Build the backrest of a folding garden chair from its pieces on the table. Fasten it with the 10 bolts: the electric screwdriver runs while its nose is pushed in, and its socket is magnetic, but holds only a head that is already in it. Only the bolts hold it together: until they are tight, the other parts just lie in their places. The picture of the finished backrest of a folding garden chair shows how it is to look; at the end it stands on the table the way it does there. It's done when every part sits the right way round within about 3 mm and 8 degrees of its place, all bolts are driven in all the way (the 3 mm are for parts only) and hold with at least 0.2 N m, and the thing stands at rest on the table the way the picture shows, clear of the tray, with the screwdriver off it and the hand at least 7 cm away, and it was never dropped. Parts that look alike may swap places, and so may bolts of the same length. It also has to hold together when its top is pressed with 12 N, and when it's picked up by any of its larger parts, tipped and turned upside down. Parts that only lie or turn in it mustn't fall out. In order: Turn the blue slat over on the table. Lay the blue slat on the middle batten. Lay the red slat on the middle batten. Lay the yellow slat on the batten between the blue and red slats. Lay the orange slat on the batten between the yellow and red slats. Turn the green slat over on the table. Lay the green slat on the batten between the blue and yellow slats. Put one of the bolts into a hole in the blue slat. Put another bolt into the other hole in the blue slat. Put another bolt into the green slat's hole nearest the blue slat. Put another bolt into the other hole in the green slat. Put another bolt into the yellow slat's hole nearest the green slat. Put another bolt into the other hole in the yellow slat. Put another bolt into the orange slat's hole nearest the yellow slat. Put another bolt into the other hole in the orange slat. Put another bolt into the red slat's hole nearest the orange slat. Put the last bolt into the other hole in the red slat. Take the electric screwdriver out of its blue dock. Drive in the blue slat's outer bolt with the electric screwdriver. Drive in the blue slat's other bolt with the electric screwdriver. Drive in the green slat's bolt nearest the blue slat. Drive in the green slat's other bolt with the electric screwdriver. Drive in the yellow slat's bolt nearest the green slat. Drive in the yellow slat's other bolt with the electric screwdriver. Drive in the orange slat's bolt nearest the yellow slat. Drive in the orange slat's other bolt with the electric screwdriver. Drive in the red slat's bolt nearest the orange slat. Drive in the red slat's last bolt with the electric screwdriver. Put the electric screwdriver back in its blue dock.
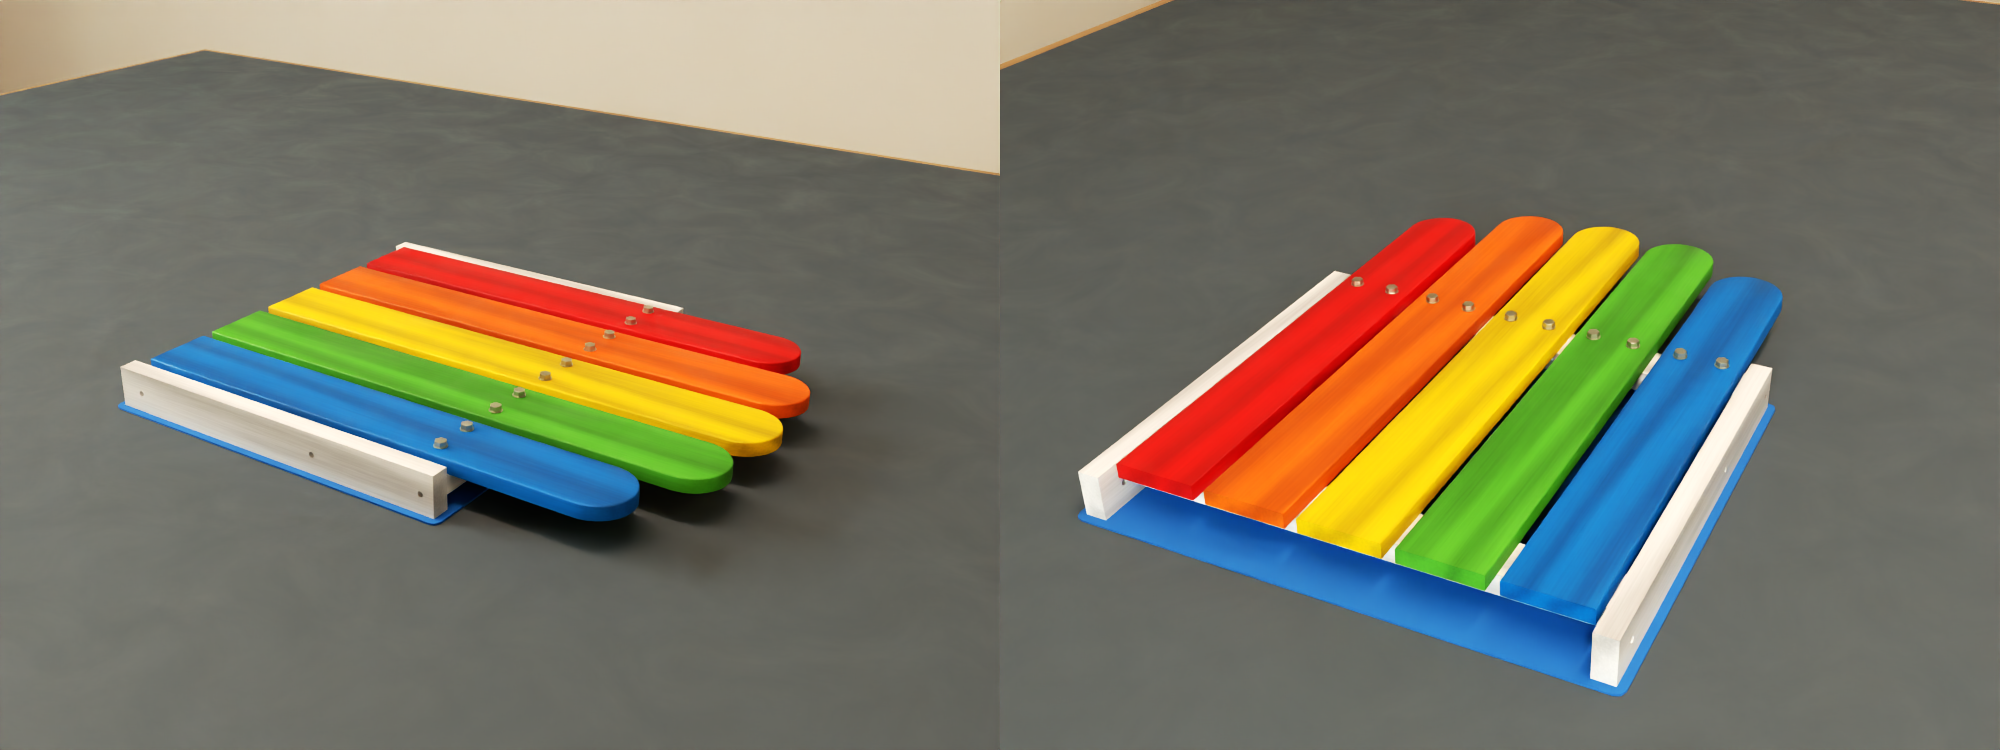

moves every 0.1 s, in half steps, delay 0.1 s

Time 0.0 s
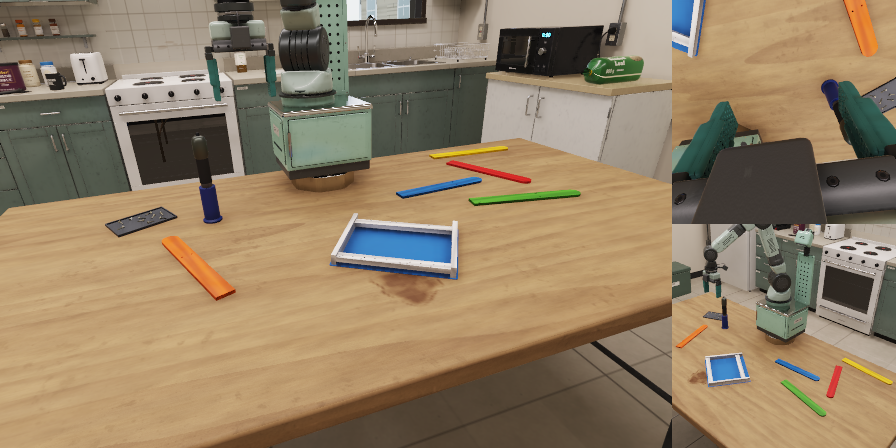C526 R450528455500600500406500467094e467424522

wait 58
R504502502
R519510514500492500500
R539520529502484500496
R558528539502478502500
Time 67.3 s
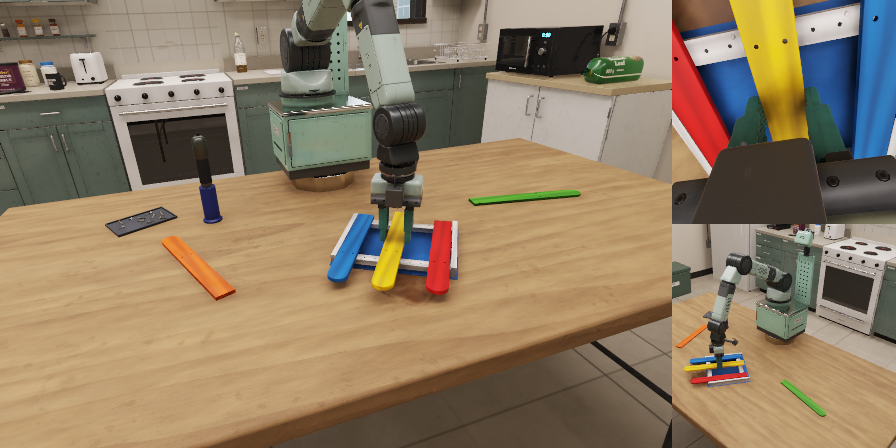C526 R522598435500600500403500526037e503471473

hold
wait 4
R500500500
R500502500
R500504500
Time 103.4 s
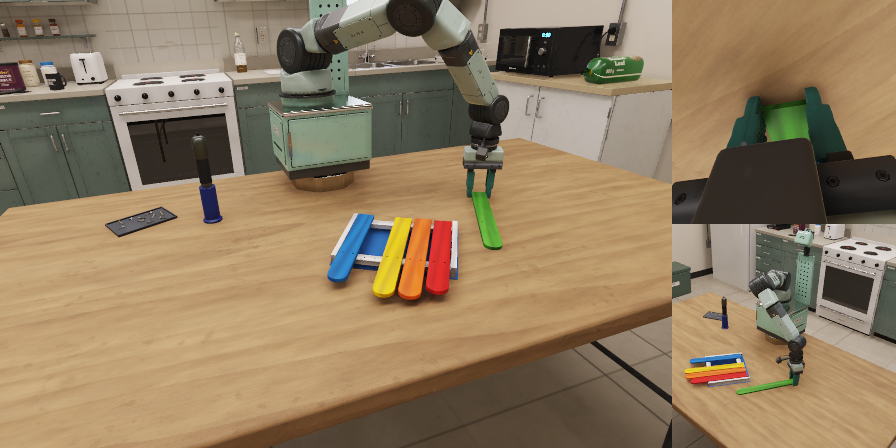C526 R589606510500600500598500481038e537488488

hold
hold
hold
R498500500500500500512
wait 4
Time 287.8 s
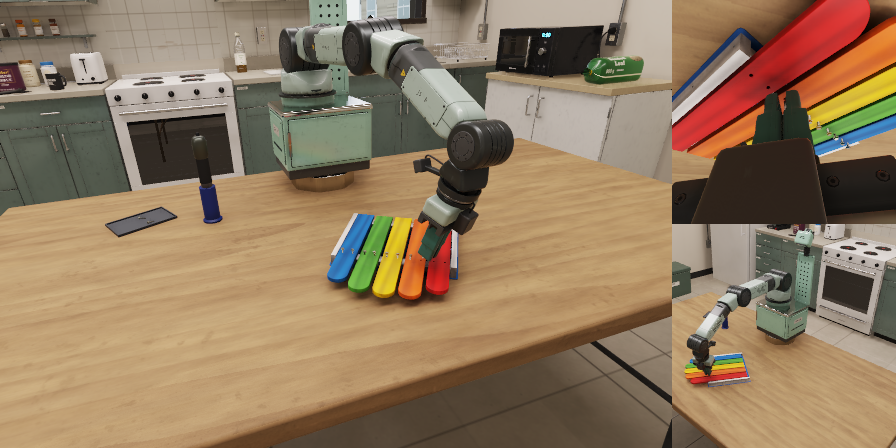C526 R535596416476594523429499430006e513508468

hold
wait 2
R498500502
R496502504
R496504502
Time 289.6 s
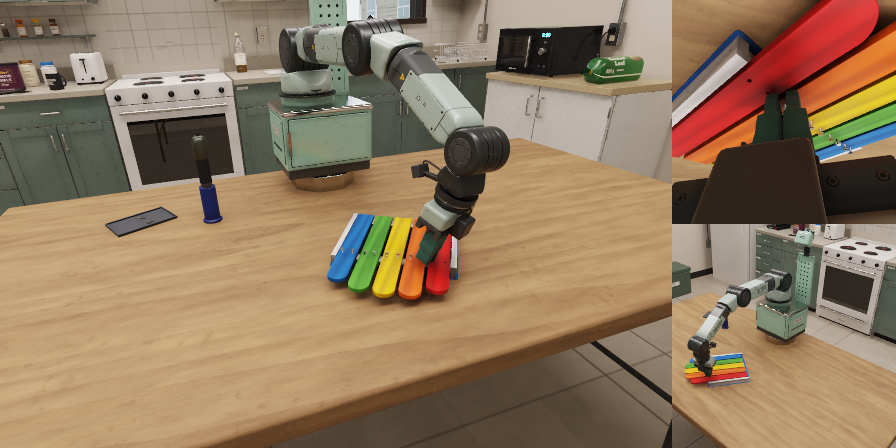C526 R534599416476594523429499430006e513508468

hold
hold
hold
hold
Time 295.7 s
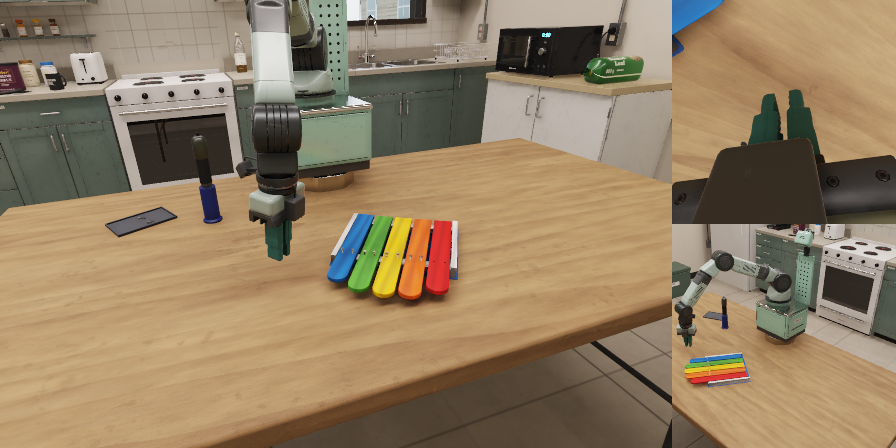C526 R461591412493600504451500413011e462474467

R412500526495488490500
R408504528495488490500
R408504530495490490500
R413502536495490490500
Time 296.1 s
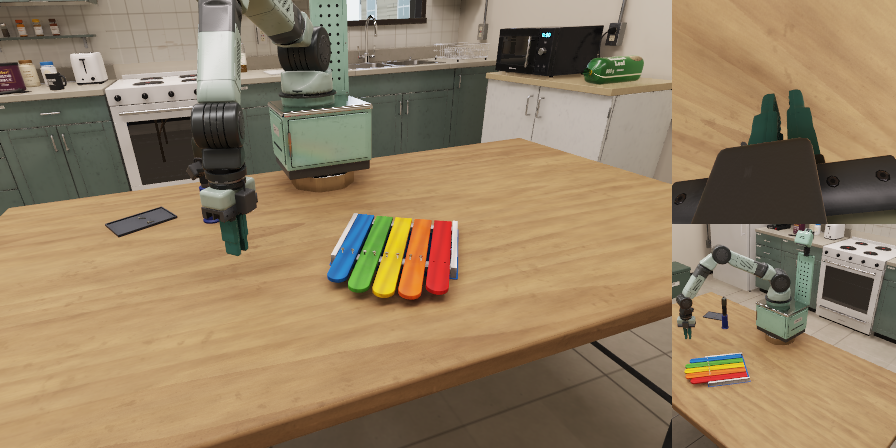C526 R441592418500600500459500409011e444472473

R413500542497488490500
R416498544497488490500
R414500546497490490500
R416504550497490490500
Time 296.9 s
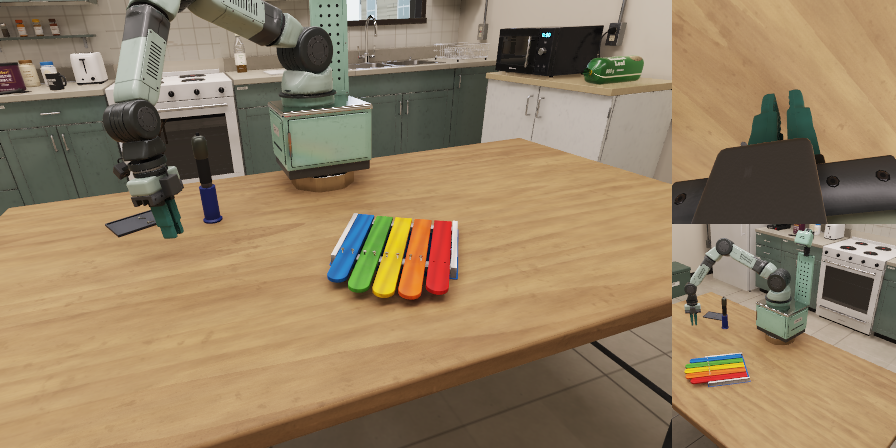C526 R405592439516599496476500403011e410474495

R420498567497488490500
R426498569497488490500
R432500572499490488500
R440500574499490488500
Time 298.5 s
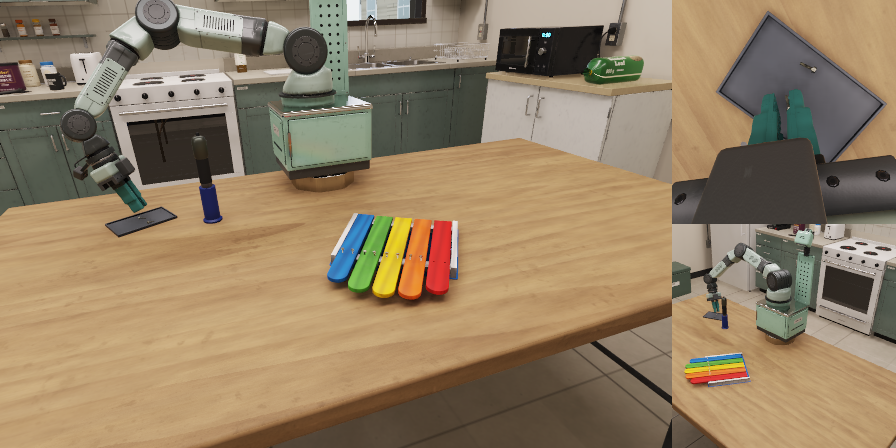C526 R366599489540592501502500400011e385492534

R500500500
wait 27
R500500500500498498500
R502502500501494492500
R506506499501490484500
R508508499502488478500
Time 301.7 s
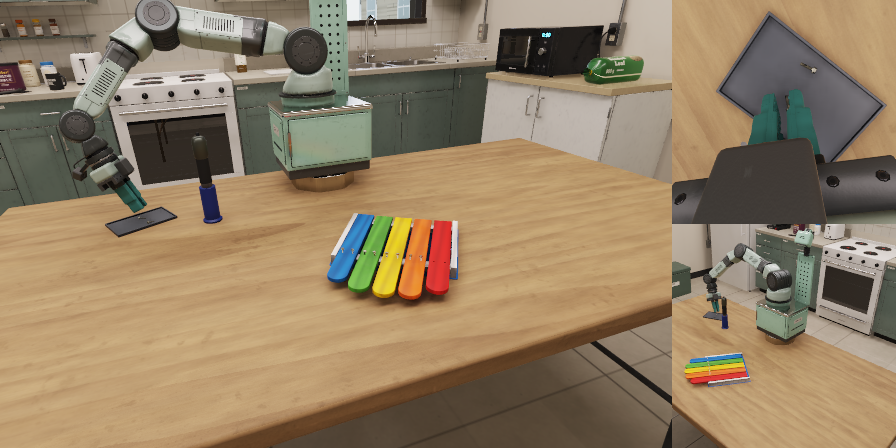C526 R367599489544590502505500400011e384496533

R508510501504486474500
R508512501504486476500
R508512501502488480500
R506512499501492486500
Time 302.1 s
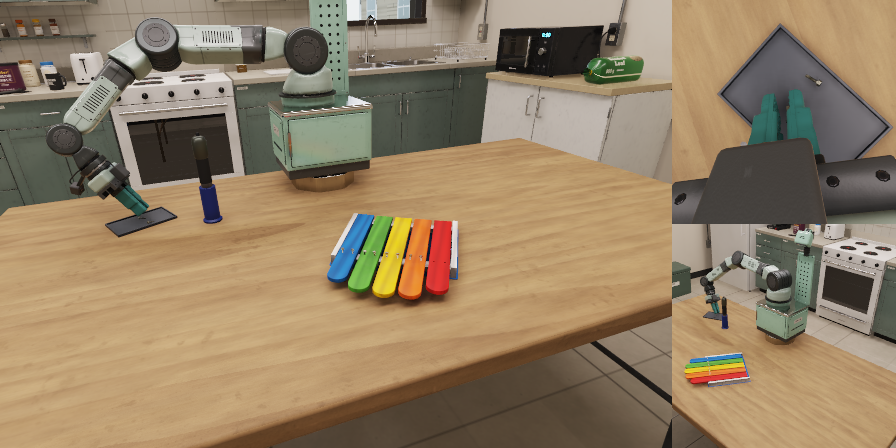C526 R369602489560579510516500401011e384509527

R502510502501496492500
R500508500
R500506500
R498504500
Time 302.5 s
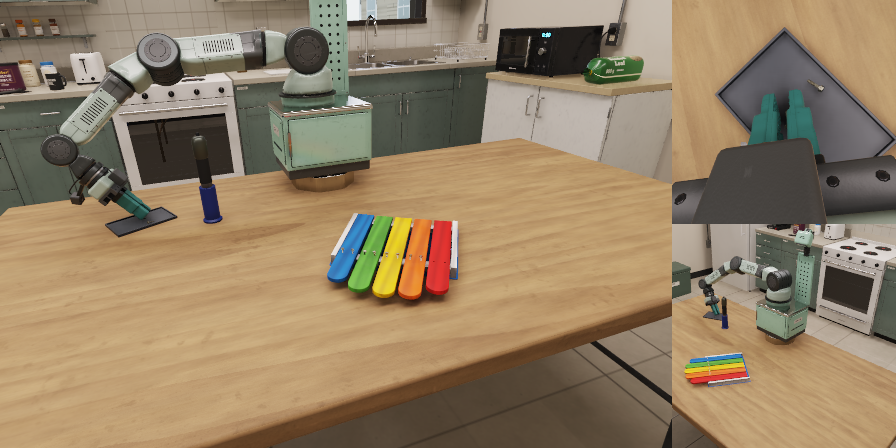C526 R369603489563577512518500402011e385513525

hold
R500500498500500500489
hold
hold
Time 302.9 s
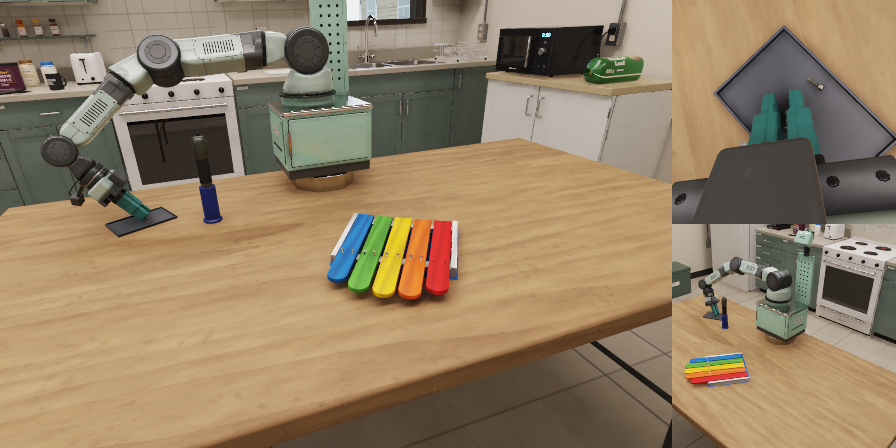C526 R369604489563577512518500402011e385514525

hold
hold
hold
R502498500500502500500
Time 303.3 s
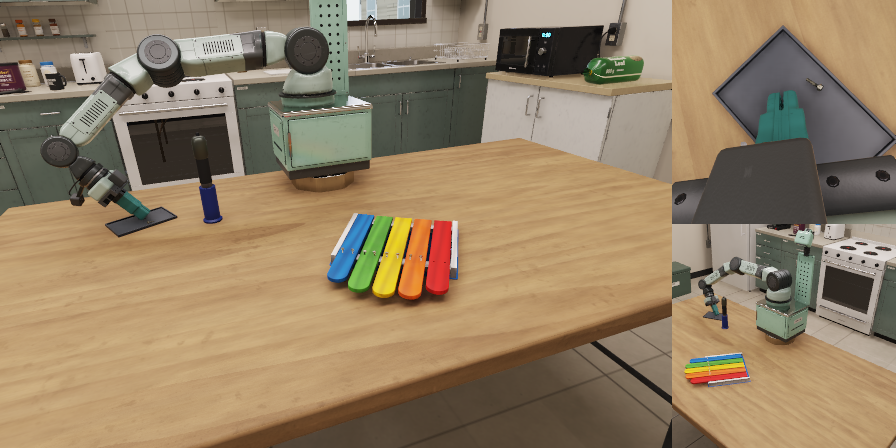C526 R369604489563577512518500402002e385514525

R504496500500508500500
R508496497500516500500
R514498499500524500500
R518498498500532500500
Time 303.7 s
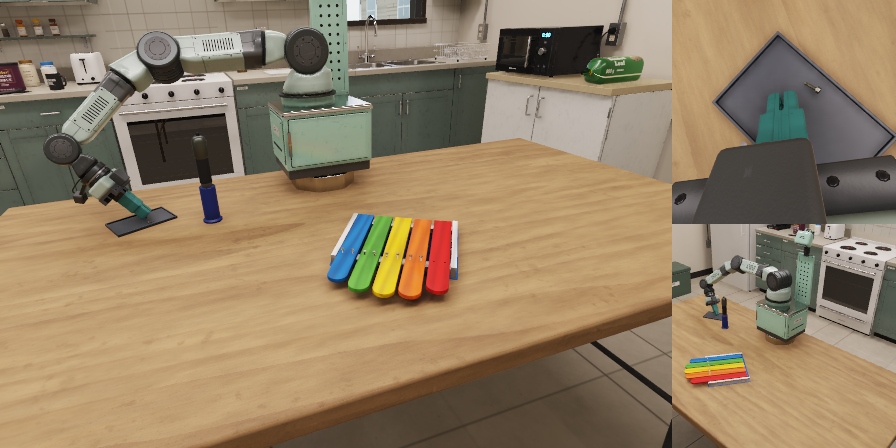C526 R371603489564577504507500400002e384510529

R516498497500536500500
R516500495500534500500
R516500495500528500500
R512502497500520500500
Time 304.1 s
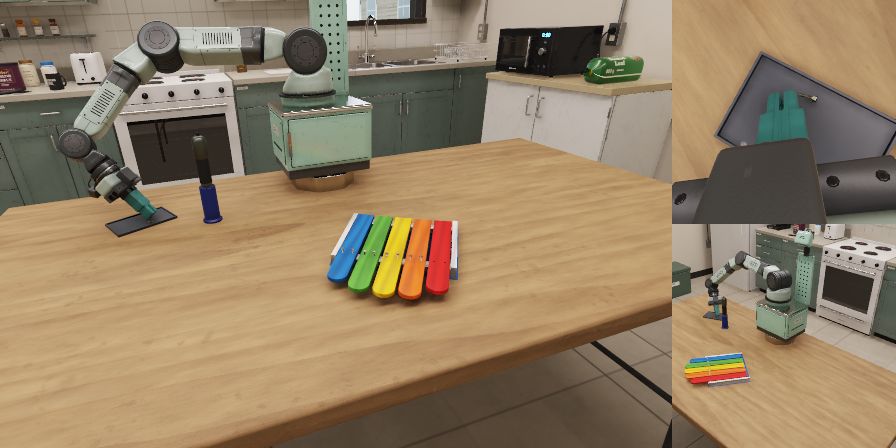C526 R374603488563577489482501402002e383505537

R504504500498510500500
R500502500498504500500
R500502502
R500500502500500500514
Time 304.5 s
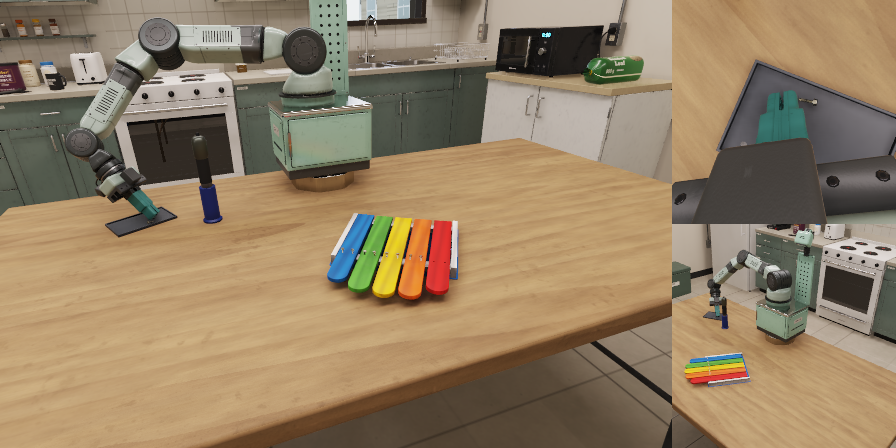C526 R375603488562577485477500403002e382504539

R500500500500500500510
R500500500
hold
hold
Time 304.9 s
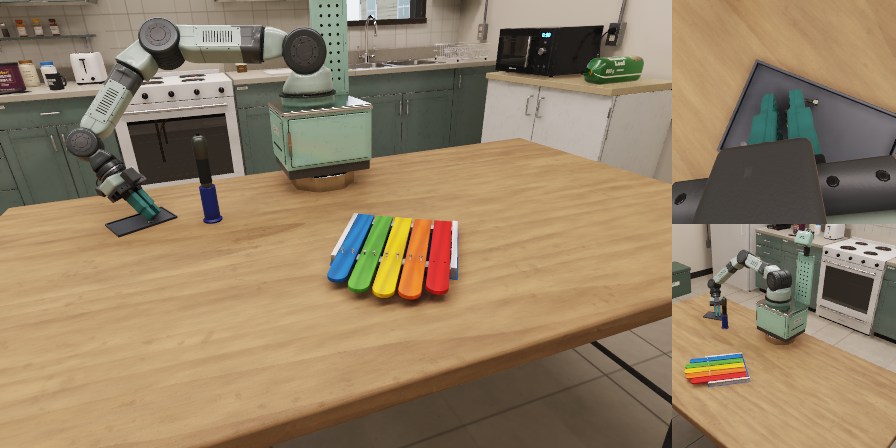C526 R375603488562577485477500403012e382504539

hold
R500498500
R498494500502500502500
R496490500503500506500
R498488502503500512500
R498488502504500518500
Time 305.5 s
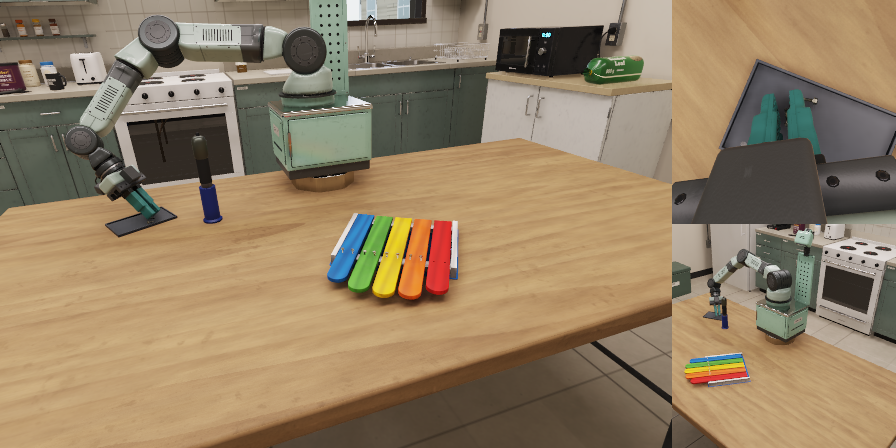C526 R374602488560579486477500403012e383500539

R494488501504500522500e508454501
R492490501506500524500
R494490501506500522500
R496492500503500516500
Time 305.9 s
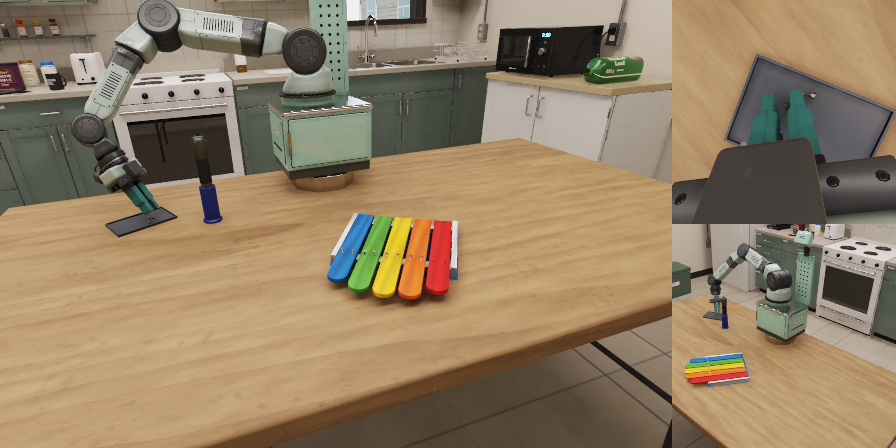C526 R373600488546588489477500403012e385489538

R496496500503500512500
R498498500
hold
hold
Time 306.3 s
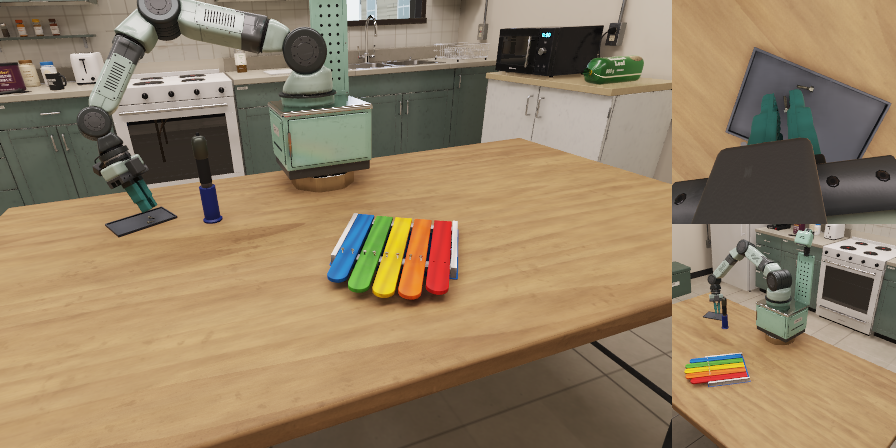C526 R373599488540591491477500403012e386486537

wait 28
R500500500500500498500
R500502500497500492500
R500502500497500484500
R498502500494500476500
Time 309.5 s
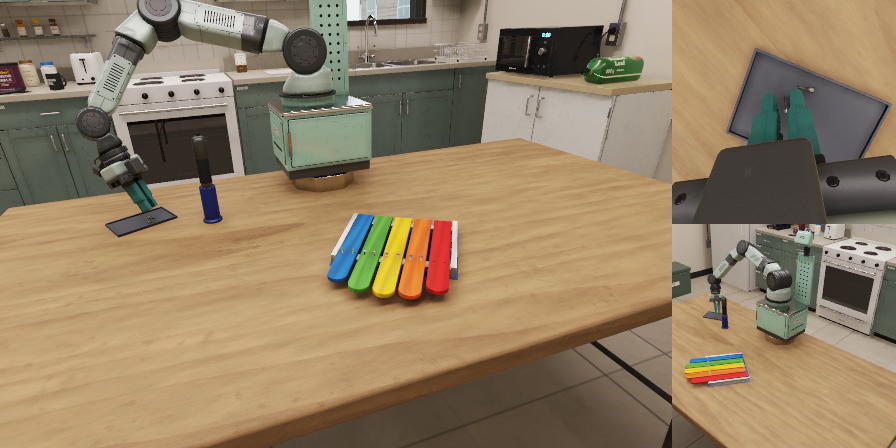C526 R373599489544589490477500403012e385490539

R498504500494500472500
R500504502493500470500
R500506500491500469500
R500506500491500469500
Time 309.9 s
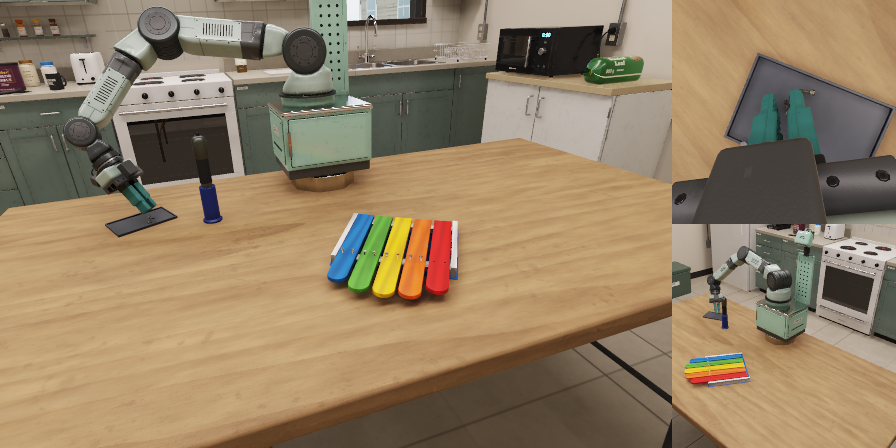C526 R372599489561578486477500403012e382504540

R500506500493500468500
R500506500496500472500
R502508500496500480500
R502508498497500486500
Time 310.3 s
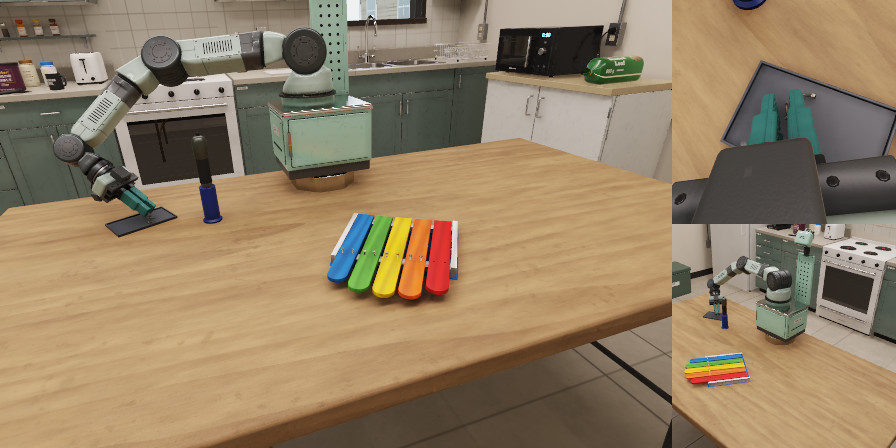C526 R372601489577562482477501403012e383519537

R502508498497500492500
R502508500
R500506500
hold
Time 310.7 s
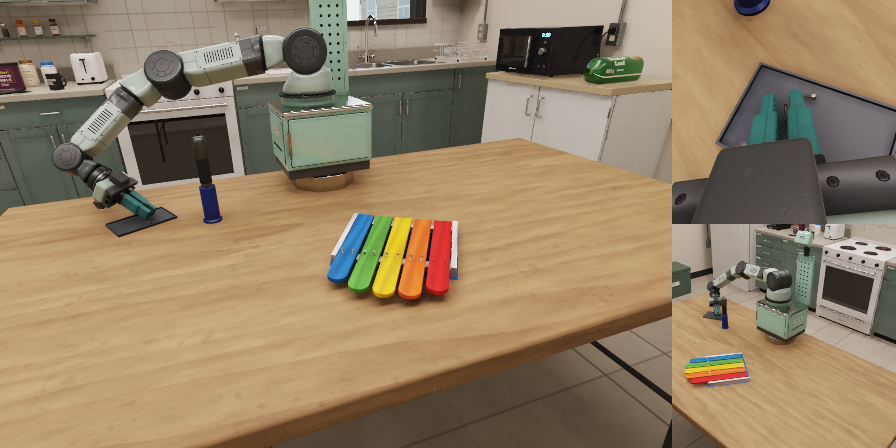C526 R373602488579558481477500403012e383523536

R498502502
hold
R500502500
hold
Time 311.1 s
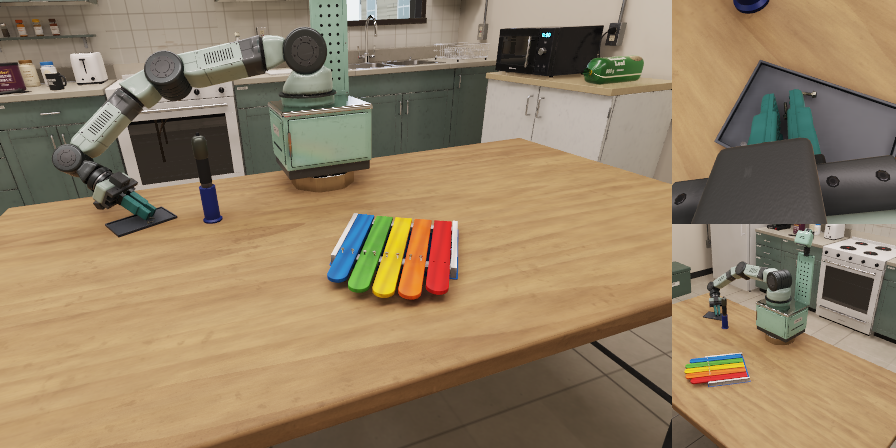C526 R372603489579558481477500403012e383523536

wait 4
R500500500500500500488
hold
hold
hold
R500498500
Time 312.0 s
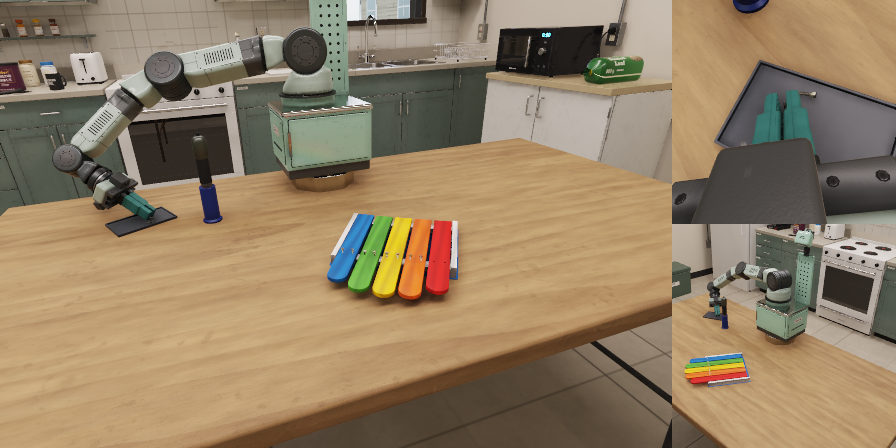C526 R373603489579558481477500403006e383524536

R504490498500498500500
R507480493500496502500
R519468482501494506500
R530460471503490508500
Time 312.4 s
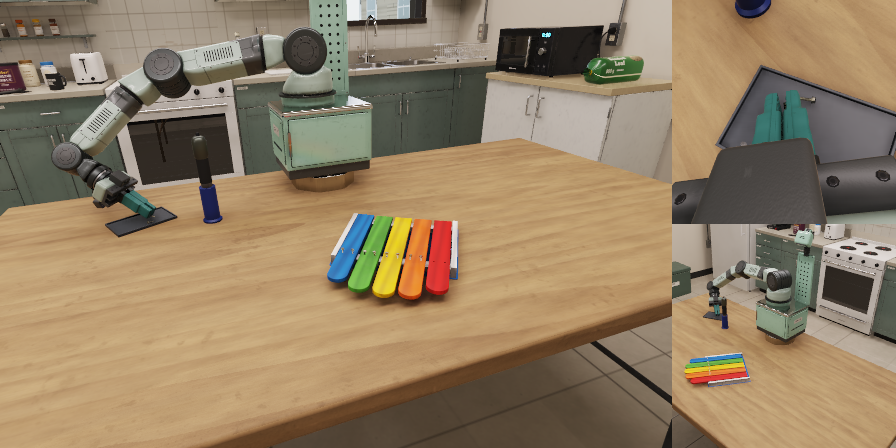C526 R374600487579559483479500402006e383517536

R542462458503484512500
R553468445502480518500
R561478440502478520500
R567486438502476520500
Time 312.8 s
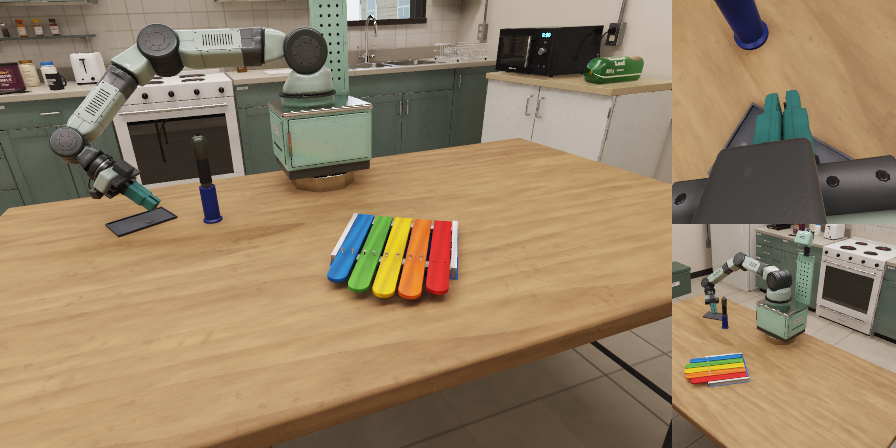C526 R384592477573568494491500400006e384502529

R573494441500476520500
R579498445498476520500
R578498449498476520500
R581498445498476520500e531462443
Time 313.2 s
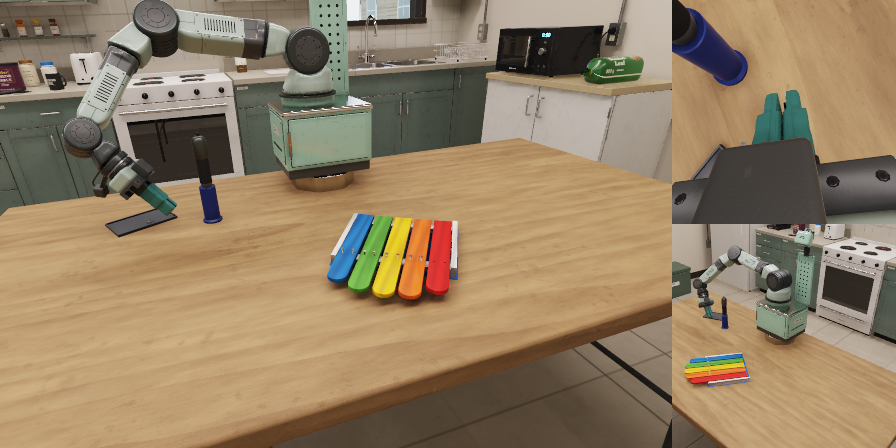C526 R403591463560579508513500401006e390491516

R580498447496478518500
R586496446496476518500
R584498450496476518500
R584500450494476519500
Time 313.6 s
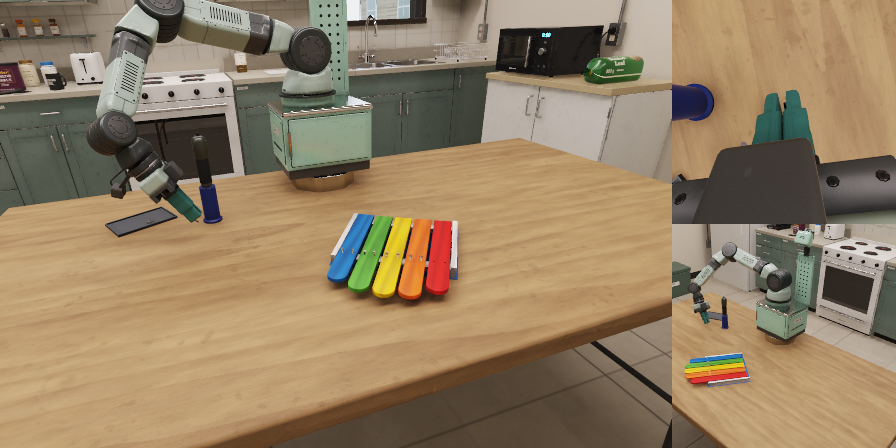C526 R420591453548587514528500404006e400484502

R582502455492478519500
R588504454492478519500
R590502454492478519500
R593498458489478517500
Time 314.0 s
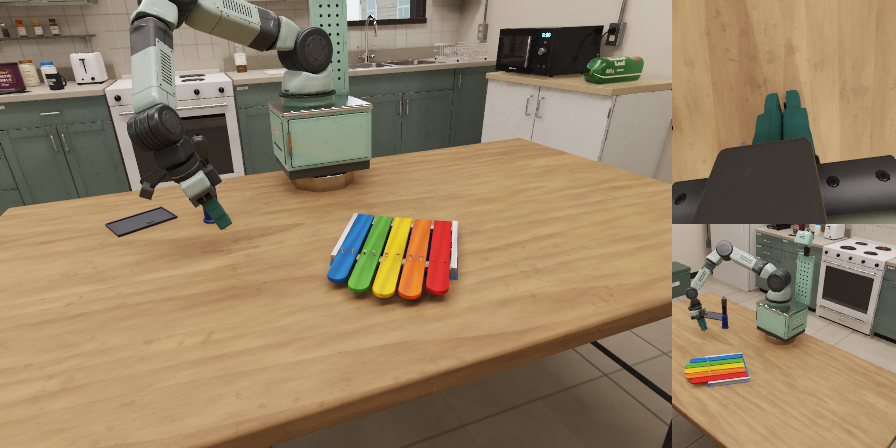C526 R438591443532593516544500410006e413478489

R595496460489476517500
R591498464489476517500
R589500464487478515500
R591500464487478515500
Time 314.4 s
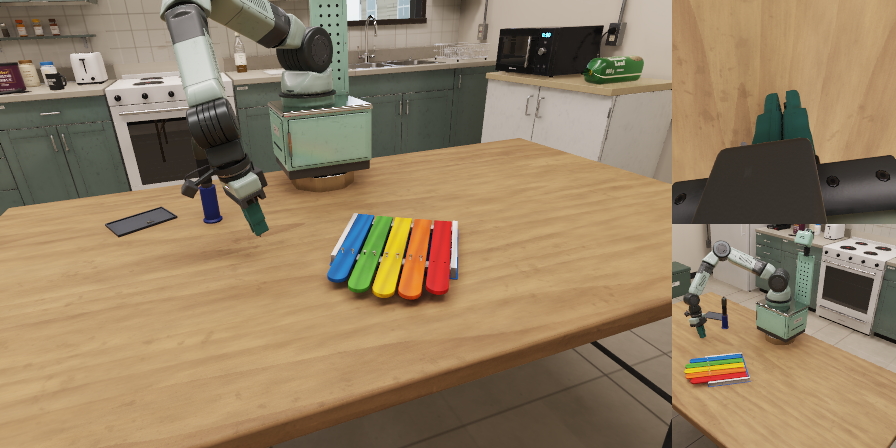C526 R459591434517598513560500420006e431473478

R591498466487476515500
R594498468487476513500
R590498474485478513500
R594498478483478514500
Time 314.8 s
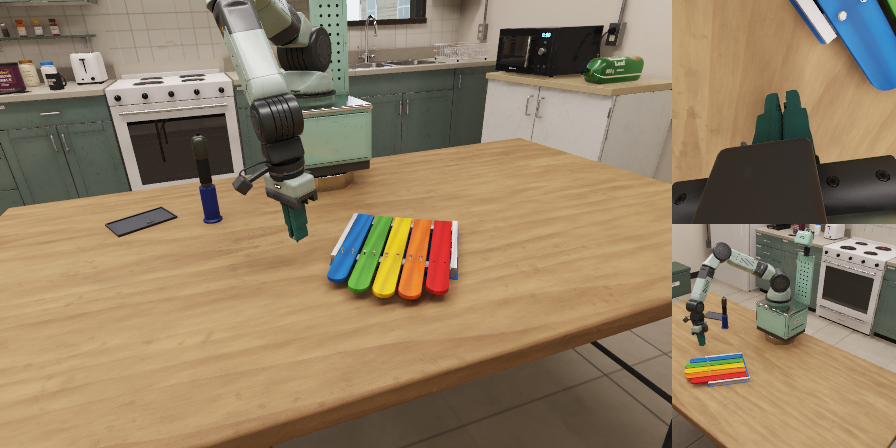C526 R479591427505600505573500431006e452471471

R601498481483478514500
R603500483485476511500
R599502487485476511500
R598504491483478510500
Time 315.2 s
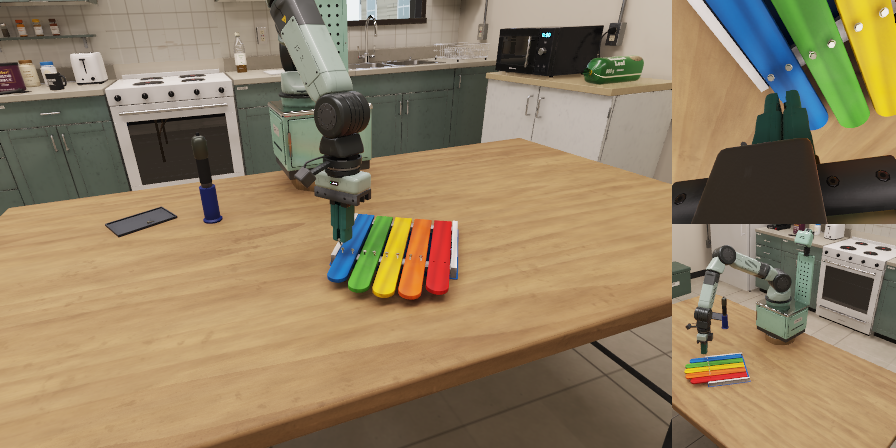C526 R501591423496600493584500446006e474470468

R600502491481476510500
R597502489481476510500
R600502491481478508500
R598502491482478506500
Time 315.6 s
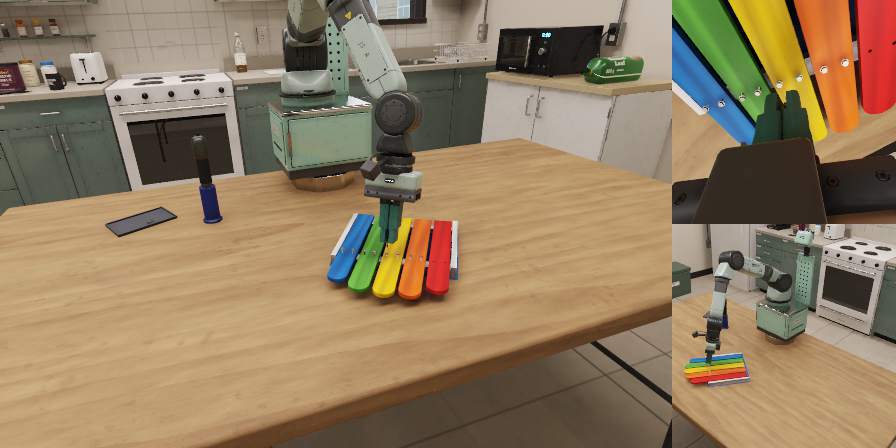C526 R523592421491597478592500462006e496470471

R580506493486482505500
R554512495488488503500
R534516499492492501500e531516505
R516516501496496500500
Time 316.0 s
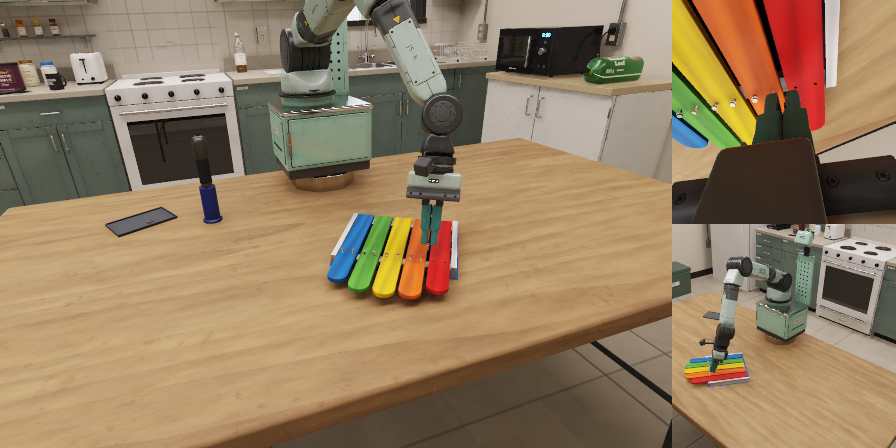C526 R539593420491594468596500473006e508474474

R506514499
R500508500
R498504500
hold
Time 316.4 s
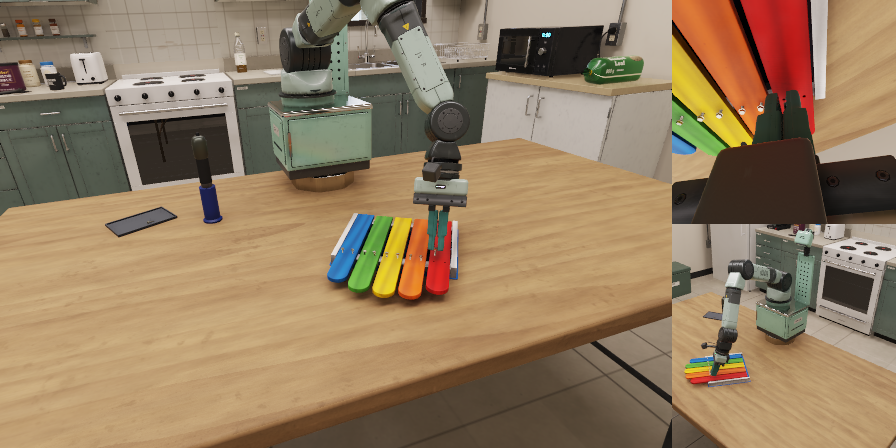C526 R540596420491594467597499474006e509476473

hold
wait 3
R500502498
R500504496
R497504494
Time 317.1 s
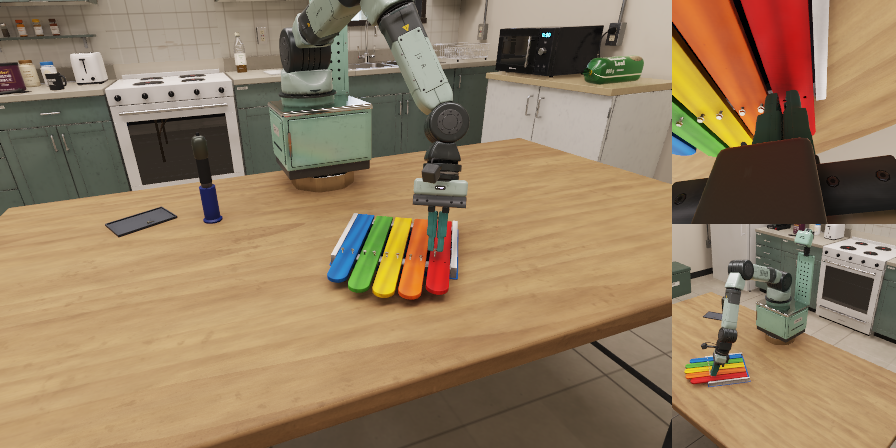C526 R540596419491594467596500474006e509476473

R497506492
R499506494
hold
R500504502
